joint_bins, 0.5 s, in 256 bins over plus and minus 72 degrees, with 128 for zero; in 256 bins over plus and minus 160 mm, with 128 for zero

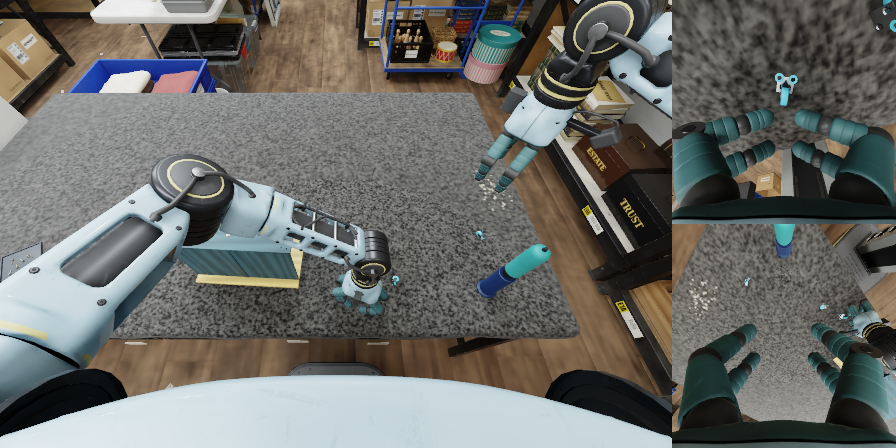R joints 87 64 -74 107 -87 103 88, 452 -291 1099, 0 0 -100, -71 71 0, 56, tips 18 -36 131, 19 36 131, -19 36 131, -19 -36 131. L joints 76 -5 -123 83 -94 60 -21, 306 -53 779, -13 6 -99, -38 -93 0, 17, tips 18 17 109, 19 -17 109, -19 -16 109, -19 17 109. Torso joints 760. Base. Head 0 58. Camera 123 -2 1445, 53 0 -85, 0 -100 0

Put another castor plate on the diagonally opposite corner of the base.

128 128 128 128 128 128 128 129 128 128 128 128 128 128 128 128 128 128 128 128 124 125 126 119 127 127 109 39 128 128 128 128 128 128 128 128 128 128 128 128 128 128 128 128 128 128
